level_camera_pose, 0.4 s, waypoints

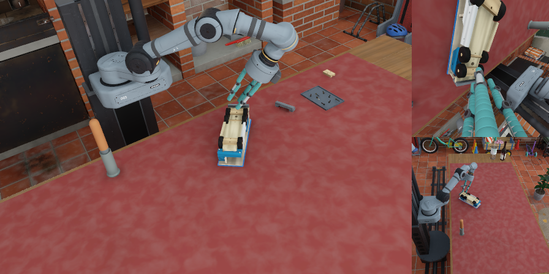R 14 782 1155, -56 82 12, -58 -28 -77, 37. Base. Camera 906, -8 63 77, 99 13 0
R504695539444582512442472423037 B500500500

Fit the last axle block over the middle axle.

R503691539444582512443471423036
